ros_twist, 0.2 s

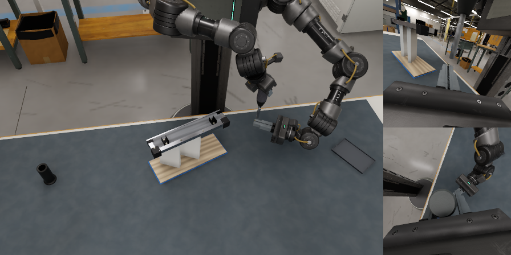R 434 209 295, -36 37 -85, 71 70 1, 37. L 439 211 110, -26 -97 0, -97 26 0, 2. Base. Camera 1267 30 1099, -62 -6 -78, -10 99 1

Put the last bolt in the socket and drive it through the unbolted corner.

right_twist: {linear: {x: 0.000, y: 0.000, z: 0.000}, angular: {x: 0.00, y: 0.00, z: 0.00}}
right_gripper: {position: 0.027}
left_twist: {linear: {x: -0.006, y: 0.010, z: 0.038}, angular: {x: 0.00, y: -0.02, z: -0.02}}
left_gripper: {position: 0.005}
cmd_vel: {linear: {x: 0.000, y: 0.000}, angular: {z: 0.00}}
